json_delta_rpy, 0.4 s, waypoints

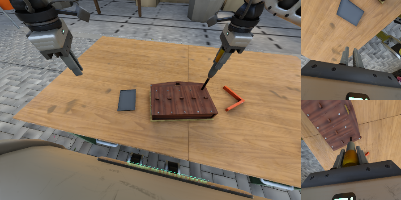R 520 -187 992, 0 -1 -100, 100 0 0, 34. L 330 301 1029, 0 1 -100, -87 -50 0, 14. Base. Head 11 55. Camera 110 14 1240, 57 11 -82, 20 -98 0

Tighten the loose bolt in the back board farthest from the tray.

{"right": {"position": {"x": 0.9, "y": 0.3, "z": -7.6}, "rotation": {"roll": 0.1, "pitch": 0.0, "yaw": 0.0}, "grip": 0.22}, "left": {"position": {"x": 0.4, "y": -0.1, "z": 0.0}}}
